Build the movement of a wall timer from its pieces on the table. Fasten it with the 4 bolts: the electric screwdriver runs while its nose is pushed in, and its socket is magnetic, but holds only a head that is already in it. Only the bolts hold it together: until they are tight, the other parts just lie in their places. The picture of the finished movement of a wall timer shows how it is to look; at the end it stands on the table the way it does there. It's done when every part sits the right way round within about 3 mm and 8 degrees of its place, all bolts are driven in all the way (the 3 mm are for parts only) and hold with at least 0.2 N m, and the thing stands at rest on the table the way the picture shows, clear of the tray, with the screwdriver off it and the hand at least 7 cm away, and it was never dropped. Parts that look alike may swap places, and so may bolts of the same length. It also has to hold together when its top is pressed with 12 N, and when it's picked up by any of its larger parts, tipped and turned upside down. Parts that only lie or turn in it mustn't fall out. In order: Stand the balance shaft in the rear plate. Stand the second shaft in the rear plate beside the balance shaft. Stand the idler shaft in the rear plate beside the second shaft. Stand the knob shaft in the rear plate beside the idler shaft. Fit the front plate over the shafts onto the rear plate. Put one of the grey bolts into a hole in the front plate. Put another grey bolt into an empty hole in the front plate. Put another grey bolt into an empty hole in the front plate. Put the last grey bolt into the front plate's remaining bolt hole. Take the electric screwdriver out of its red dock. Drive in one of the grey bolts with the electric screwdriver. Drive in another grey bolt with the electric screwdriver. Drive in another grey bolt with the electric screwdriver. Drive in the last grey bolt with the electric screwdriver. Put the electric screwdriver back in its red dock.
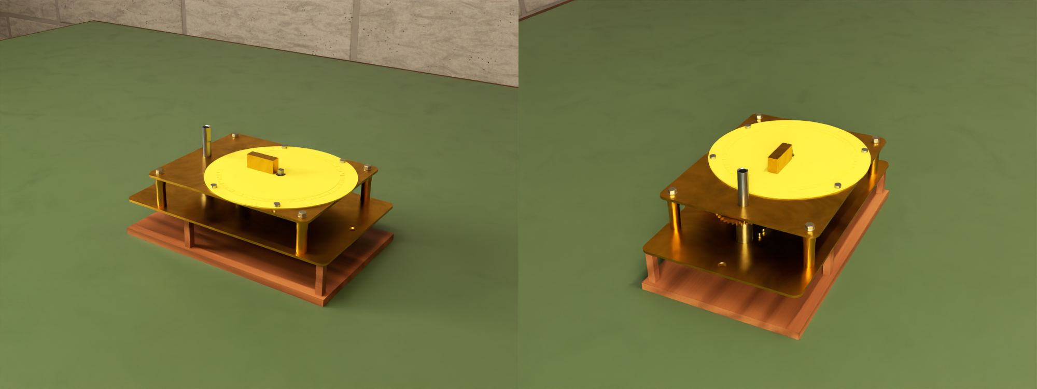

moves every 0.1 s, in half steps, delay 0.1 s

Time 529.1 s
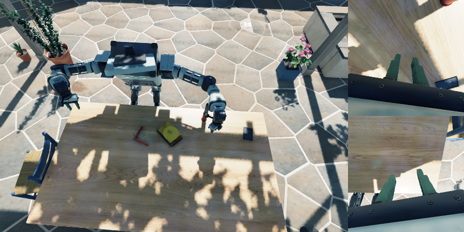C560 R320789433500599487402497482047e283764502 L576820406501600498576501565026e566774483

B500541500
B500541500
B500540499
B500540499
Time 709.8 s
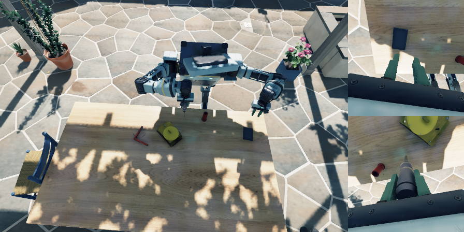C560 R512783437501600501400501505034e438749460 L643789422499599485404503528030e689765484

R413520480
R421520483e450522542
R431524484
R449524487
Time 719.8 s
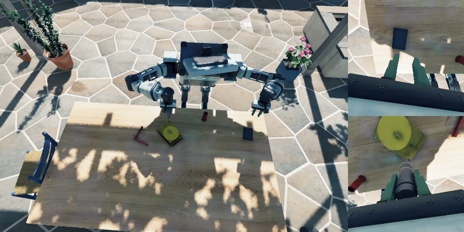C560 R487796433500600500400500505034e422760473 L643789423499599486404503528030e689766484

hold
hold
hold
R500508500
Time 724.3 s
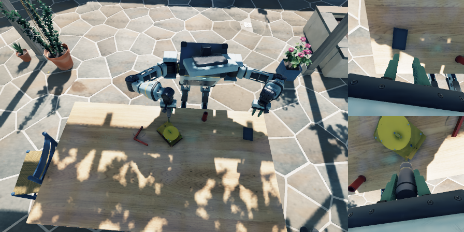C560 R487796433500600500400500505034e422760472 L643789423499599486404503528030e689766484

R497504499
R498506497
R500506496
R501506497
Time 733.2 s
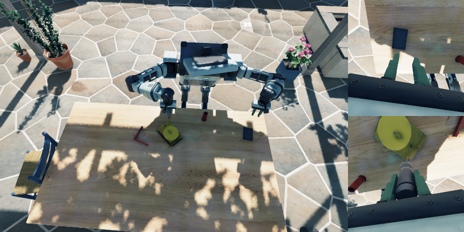C560 R487797433500600501400500505034e423761472 L643789423499599486404503528030e689766484

R499498498500500500500
hold
R500502500
hold
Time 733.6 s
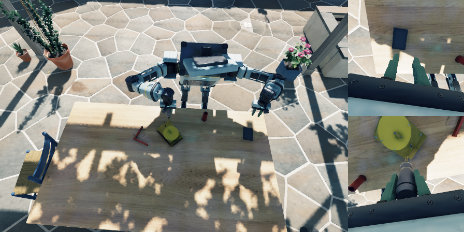C560 R487796433500600501400500505034e423761472 L643789423499599486404503528030e689766484

R500504500
hold
hold
hold
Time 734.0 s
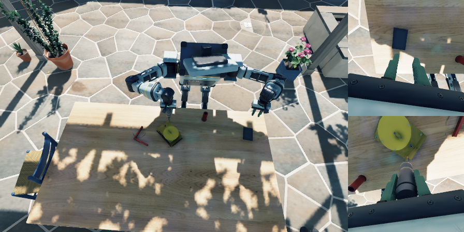C560 R487796433500600501400500505034e423761472 L643789423499599486404503528030e689766484

R500506500
R500504500
R500500500
R499496498502500499500
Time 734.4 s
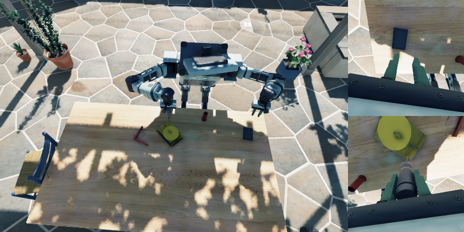C560 R487796433500600501400500505034e423761472 L643789423499599486404503528030e689766484

R501496497
R502498499
R505500502
R504500502
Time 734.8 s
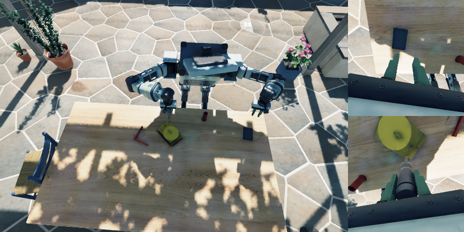C560 R487796433500600501400500505034e423761471 L643789422499599486404503528030e689766484

R500502504
R496502505
R494502501
R495502498502500499500
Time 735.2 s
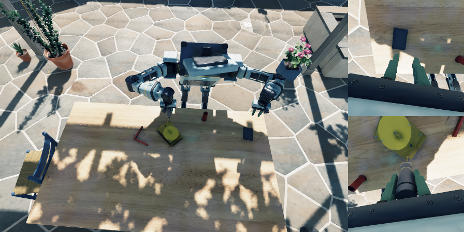C560 R487796433501600500400501505034e422761472 L643789423499599486404503528030e689766484

R496502498
R498504497
R502504496
hold
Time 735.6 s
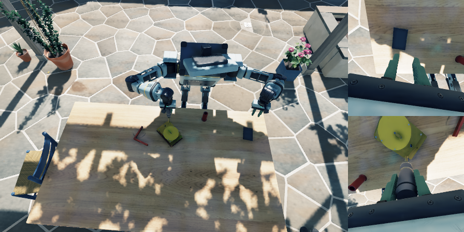C560 R486796433501600501400501505034e423761472 L643789423499599486404503528030e689766484

R503502498
R503504501
R504504502
R502504503
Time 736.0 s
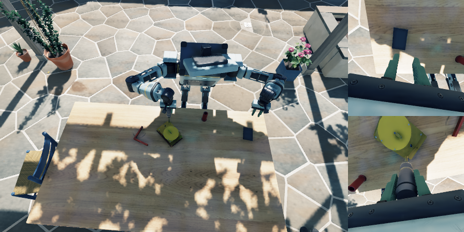C560 R487796433500600501400500505034e423761471 L643789423499599486404503528030e689766484

R500504504
R498504504
R495504503
R496506500
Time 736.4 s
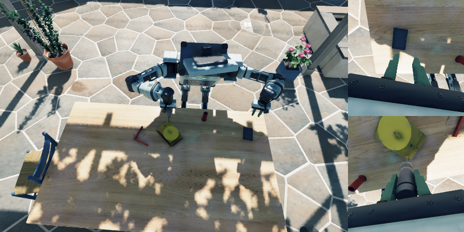C560 R486796433501600500400501505034e422762472 L643789423499599486404503528030e689766484

R497506499
R501506497
R502506496
hold
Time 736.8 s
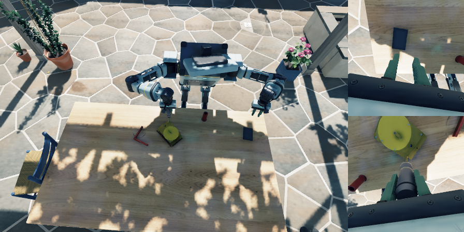C560 R486796433501600501400501505034e422762472 L643789423499599486404503528030e689766484

R502506499
R503506501
R502506503
hold
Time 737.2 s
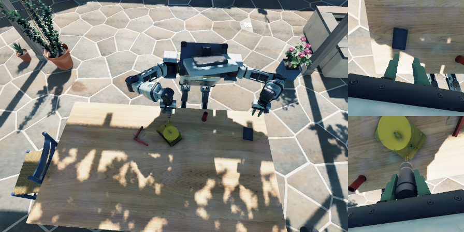C560 R487797433500600501400500505034e423762472 L643789423499599486404503528030e689766484

hold
hold
R501506502
hold
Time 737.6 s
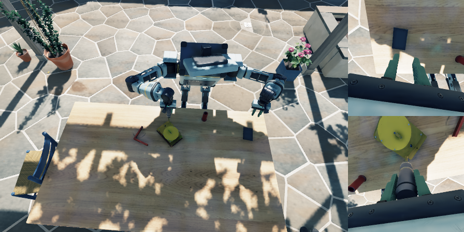C560 R487797433500600500400500505034e423762472 L643789423499599486404503528030e689766484

hold
hold
R500508500
hold
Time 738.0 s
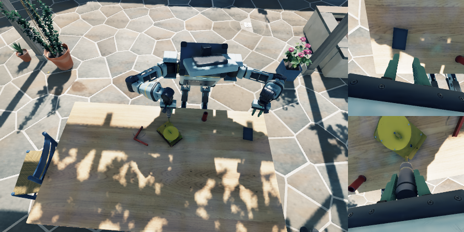C560 R487797433500600500400500505034e422762472 L643789423499599486404503528030e689766484

R500510500
R499510498
hold
R497512499
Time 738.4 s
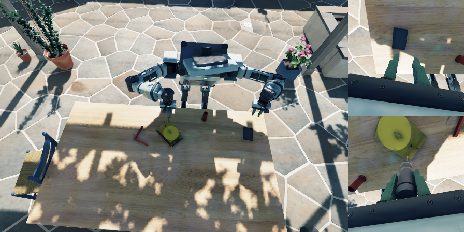C560 R487797433501600501400501505034e422762472 L643789423499599486404503528030e689766484

R500514500
hold
R502516499
hold
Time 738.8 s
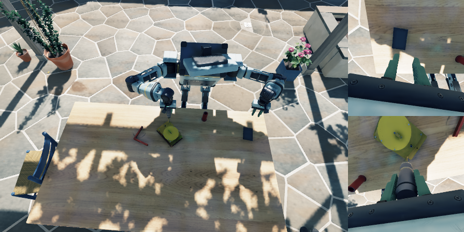C560 R487797433501600501400501505034e422762472 L643789423499599486404503528030e689766484

hold
hold
R502518499
hold
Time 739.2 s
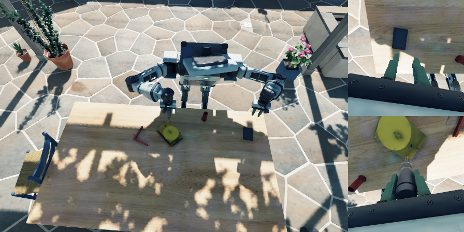C560 R487797433500600501400500505034e423762472 L643789423499599486404503528030e689766484

R500518500
R499498498
hold
hold
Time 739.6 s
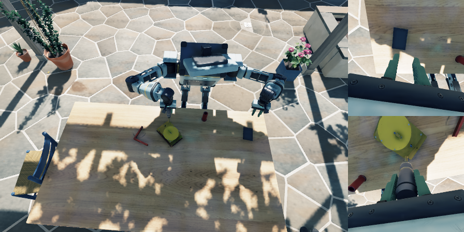C560 R487796433501600501400501505034e423762472 L643789423499599486404503528030e689766484

hold
hold
hold
hold
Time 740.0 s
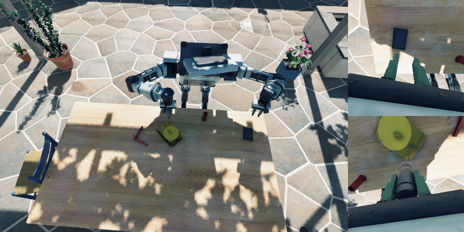C560 R487796433501600501400500505034e423762472 L643789423499599486404503528030e689766484

R503506501
R503504501
R501500502
R501496502
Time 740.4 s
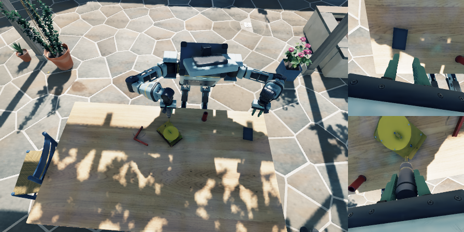C560 R487796433500600501400500505034e423762472 L643789423499599486404503528030e689766484

R501496502
hold
hold
R498500501
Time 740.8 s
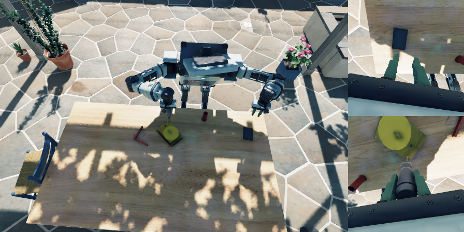C560 R487796433500600501400500505034e423762472 L643789422499599486404503528030e689766484

hold
R499502498
hold
hold
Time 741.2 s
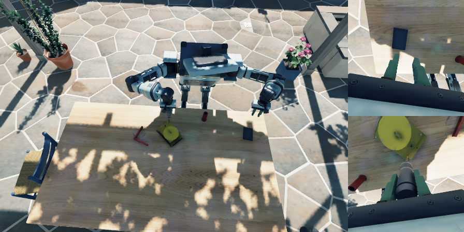C560 R487796433501600501400501505034e423762472 L643789423499599486404503528030e689766484

R502502499
hold
hold
R501502502
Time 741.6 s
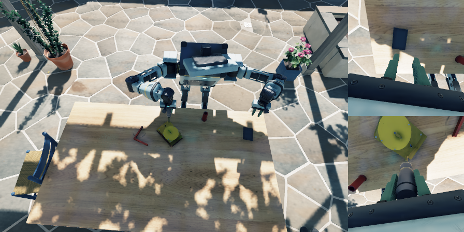C560 R487796433500600501400500505034e423762471 L643789423499599486404503528030e689766484

hold
R499504503
hold
R497504502
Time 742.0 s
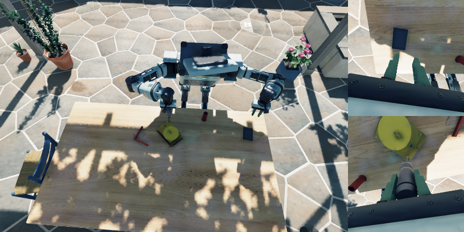C560 R487796433501600500400501505034e423762472 L643789423499599486404503528030e689766484

hold
R497504499
R501504497
hold
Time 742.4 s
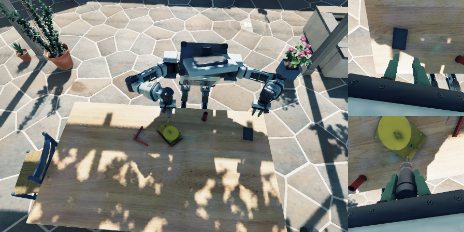C560 R486796433501600501400501505034e422762472 L643789423499599486404503528030e689766484

R503504498
R503504501
R503506501
R501506502
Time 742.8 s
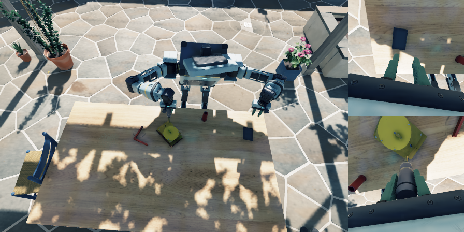C560 R487796433500600501400500505034e423762471 L643789423499599486404503528030e689766484

R499506503
hold
R498506501
hold
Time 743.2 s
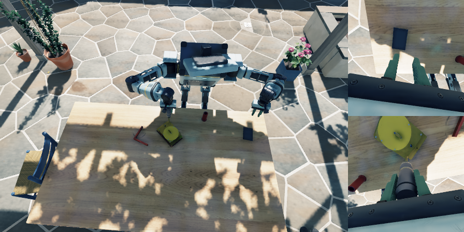C560 R487796433500600500400500505034e423762472 L643789423499599486404503528030e689766484

hold
R499506498
hold
hold
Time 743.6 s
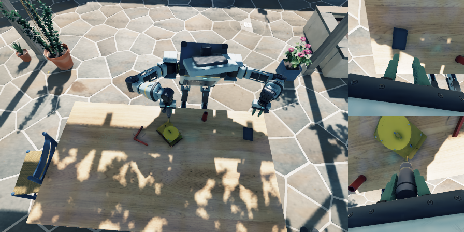C560 R486796433501600501400501505034e423762472 L643789423499599486404503528030e689766484

hold
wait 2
R500506500
R502508499
R502510499
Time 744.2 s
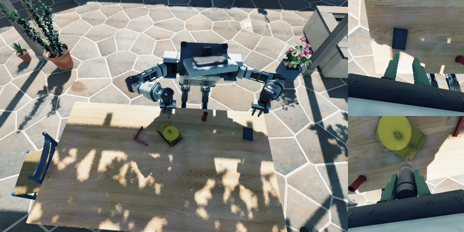C560 R487796433501600501400501505034e423762472 L643789423499599486404503528030e689766484

R502510499
R501512502
R501512502
R500514500
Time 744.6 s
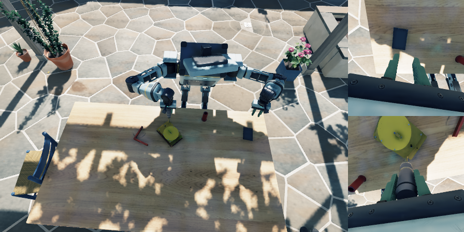C560 R487797433500600501400500505034e423762472 L643789423499599486404503528030e689766484

hold
R500516500
hold
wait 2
R501518497
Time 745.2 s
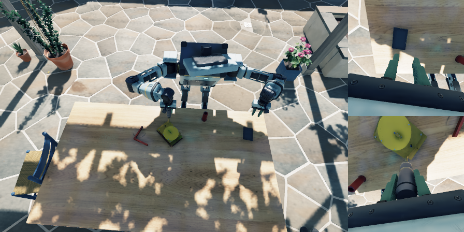C560 R487797433500600500400500505034e423762472 L643789423499599486404503528030e689766484

hold
R499498498500500500500
hold
hold
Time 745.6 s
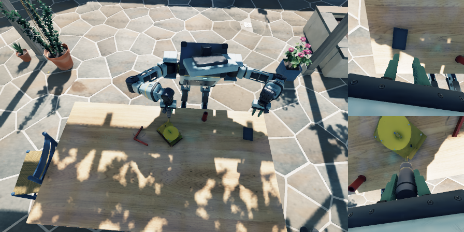C560 R487796433500600501400500505034e423762471 L643789423499599486404503528030e689766484

R500506500
hold
hold
hold
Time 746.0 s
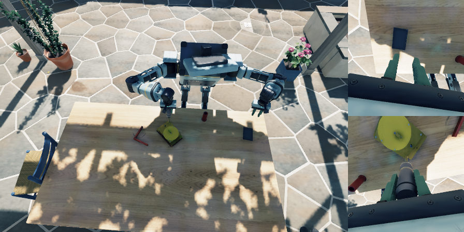C560 R487796433500600501400500505034e423762471 L643789423499599486404503528030e689766484

hold
hold
hold
hold
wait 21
